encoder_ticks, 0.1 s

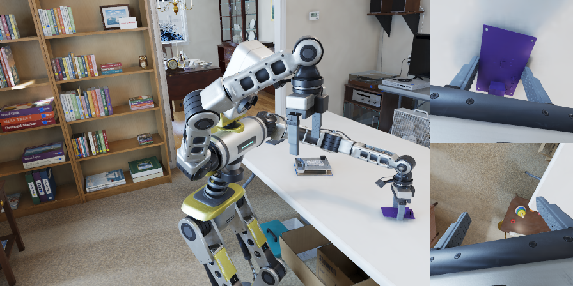R joints 148 24 -125 56 -44 115 -155, 442 -231 1277, 0 1 -100, -1 100 1, 110. L joints 65 37 -62 46 -112 84 -151, 564 385 778, 0 0 -100, -41 91 0, 70. Torso joints 366. Base. Camera 755 -923 1580, -61 70 -37, 77 63 -8
3736,2322,625,2682,1552,3355,286,110,2785,2474,1339,2568,773,3008,325,70,366,0,0,2048

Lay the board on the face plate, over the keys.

3737,2322,625,2683,1552,3355,286,110,2788,2478,1339,2575,774,3013,328,65,366,0,0,2048
